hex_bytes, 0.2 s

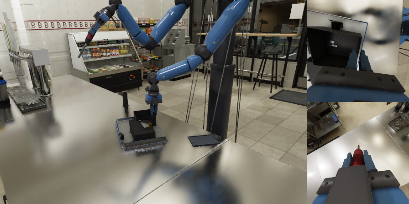R -358 29 1258, -63 71 -32, -39 7 92, 36. L -10 517 1193, -1 100 4, 96 0 26, 12. Base. Camera 597, -1 35 94, 100 3 0

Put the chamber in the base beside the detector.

800800800800800800FED8077FC788800800800DE3800800800
